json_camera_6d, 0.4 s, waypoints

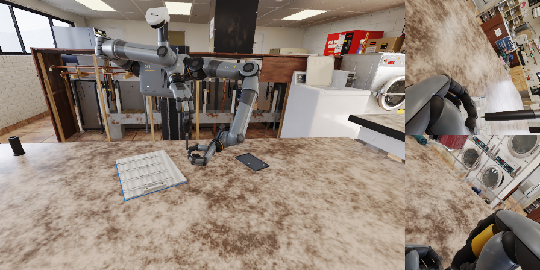R -63 -70 739, 1 94 35, 33 33 -88, 27, tips 17 27 123, 26 70 125, 6 70 124, -14 42 56. L -68 84 802, -100 -3 -8, -2 -78 62, 0, tips 18 -40 107, 24 -49 108, 6 -44 70, -13 -41 62. Base. Camera 1245, 2 -92 -38
{"right": {"position": [-0.063, -0.070, 0.739], "rotation": [0.943, -0.127, 0.307, 0.332, 0.327, -0.885], "gripper": 0.027, "thumb": [0.017, 0.027, 0.123], "index": [0.026, 0.070, 0.125], "middle": [0.006, 0.070, 0.124], "ring": [-0.014, 0.042, 0.056]}, "left": {"position": [-0.068, 0.084, 0.802], "rotation": [0.077, -0.623, -0.779, -0.025, -0.782, 0.623], "gripper": 0.000, "thumb": [0.018, -0.040, 0.107], "index": [0.024, -0.049, 0.108], "middle": [0.006, -0.044, 0.070], "ring": [-0.013, -0.041, 0.062]}, "base": [0.000, 0.000, 0.000]}

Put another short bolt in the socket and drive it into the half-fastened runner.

{"right": {"position": [-0.065, -0.071, 0.739], "rotation": [0.946, -0.123, 0.301, 0.325, 0.326, -0.888], "gripper": 0.012, "thumb": [0.021, 0.060, 0.110], "index": [0.026, 0.054, 0.120], "middle": [0.005, 0.053, 0.118], "ring": [-0.013, 0.042, 0.056]}, "left": {"position": [-0.068, 0.084, 0.802], "rotation": [0.077, -0.623, -0.778, -0.025, -0.782, 0.623], "gripper": 0.000, "thumb": [0.018, -0.041, 0.106], "index": [0.024, -0.049, 0.108], "middle": [0.006, -0.044, 0.070], "ring": [-0.013, -0.040, 0.063]}, "base": [0.000, 0.000, 0.001]}
